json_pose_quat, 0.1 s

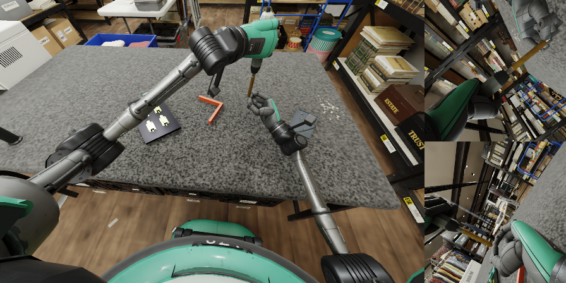R 554 -62 166, 19 95 25, 98 -20 2, 0, tips 18 40 106, 19 53 108, 7 45 63, -10 43 56, -22 42 51. L 613 -68 333, 100 -8 -5, 8 99 12, 0, tips 34 -64 103, 20 -40 66, 5 -38 66, -9 -34 62, -22 -32 59. Base. Camera 137 8 508, 55 7 -83, 10 -99 -1
{"right": {"position": [0.554, -0.062, 0.166], "rotation": [0.494, -0.468, -0.393, -0.619], "gripper": 0.000, "thumb": [0.018, 0.040, 0.106], "index": [0.019, 0.053, 0.108], "middle": [0.007, 0.045, 0.063], "ring": [-0.010, 0.043, 0.056], "little": [-0.022, 0.042, 0.051]}, "left": {"position": [0.613, -0.068, 0.333], "rotation": [0.688, 0.070, 0.722, 0.014], "gripper": 0.000, "thumb": [0.034, -0.064, 0.103], "index": [0.020, -0.040, 0.066], "middle": [0.005, -0.038, 0.066], "ring": [-0.009, -0.034, 0.062], "little": [-0.022, -0.032, 0.059]}, "base": [0.000, 0.000, 0.000]}

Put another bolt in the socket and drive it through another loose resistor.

{"right": {"thumb": [0.019, 0.044, 0.104], "index": [0.020, 0.049, 0.105]}, "left": {"position": [0.612, -0.068, 0.334], "rotation": [0.685, 0.069, 0.725, 0.014], "thumb": [0.034, -0.065, 0.102], "index": [0.021, -0.048, 0.058], "middle": [0.005, -0.045, 0.059], "ring": [-0.010, -0.041, 0.055], "little": [-0.023, -0.041, 0.047]}}
